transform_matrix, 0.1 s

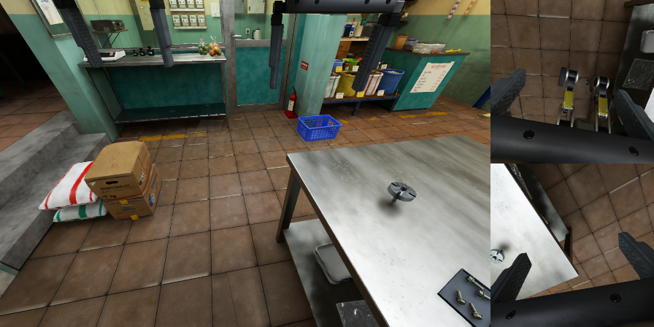R 397 -102 413, 0 0 -100, 9 100 0, 110. L 459 189 430, 0 0 -100, 0 -100 0, 110. Base. Head 0 40. Camera 125 0 484, 77 0 -64, 0 -100 0
right matrix: -0.996 0.093 -0.004 0.397 0.093 0.996 0.001 -0.102 0.004 0.001 -1.000 0.413; gripper: 0.110
left matrix: 1.000 0.001 -0.003 0.459 0.001 -1.000 -0.002 0.189 -0.003 0.002 -1.000 0.430; gripper: 0.110
base: 0.000 0.000 0.000
head: 0.002 0.699

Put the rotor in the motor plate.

right matrix: -0.943 0.332 -0.004 0.404 0.332 0.943 0.002 -0.133 0.004 0.001 -1.000 0.390; gripper: 0.105
left matrix: 1.000 0.001 -0.002 0.459 0.001 -1.000 -0.002 0.189 -0.002 0.002 -1.000 0.430
